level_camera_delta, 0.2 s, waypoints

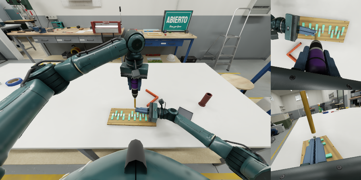R 11 477 347, -99 0 17, 17 0 99, 2. L -3 297 349, 1 100 2, -99 0 17, 32. Base. Head 0 42. Camera 564, 0 67 74, 100 0 0

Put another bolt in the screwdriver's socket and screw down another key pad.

R498496501501500501498 L500499500500500500468 B500500500
